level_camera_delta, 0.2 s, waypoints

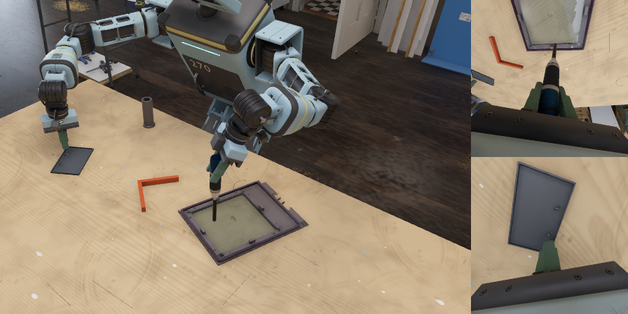R -552 952 1330, 0 100 0, -91 0 -42, 0. L -29 750 944, -43 90 -5, 24 6 -97, 30. Base. Camera 989, 2 59 80, 100 -4 0

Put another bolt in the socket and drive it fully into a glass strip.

R500500500 L523503461496512499470 B500500500
